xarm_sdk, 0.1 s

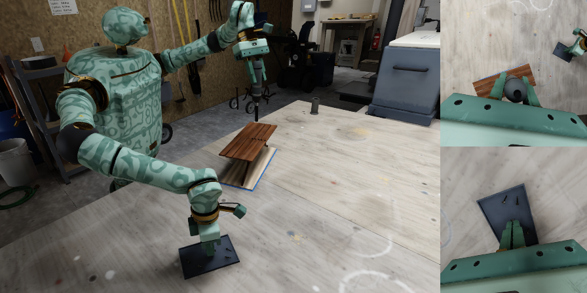R 576 -420 29, 0 -1 -100, 50 -86 1, 2. L 618 11 373, 31 -26 -91, -64 -77 0, 31. Base. Camera 782 -847 601, -30 82 -48, 95 31 -6
right.set_servo_cartesian([575.9, -420.2, 29.5, 179.7, 0.1, 30.3])
right.set_gripper_position(13)
left.set_servo_cartesian([618.3, 11.0, 373.1, 179.9, -23.8, -39.6])
left.set_gripper_position(241)
base.move(0.0, 0.0, 0.0)

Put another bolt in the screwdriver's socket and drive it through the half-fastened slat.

right.set_servo_cartesian([577.4, -401.1, 54.8, 177.3, -2.2, 30.6])
right.set_gripper_position(0)
left.set_servo_cartesian([617.6, 11.2, 374.3, 179.9, -23.9, -39.6])
left.set_gripper_position(0)
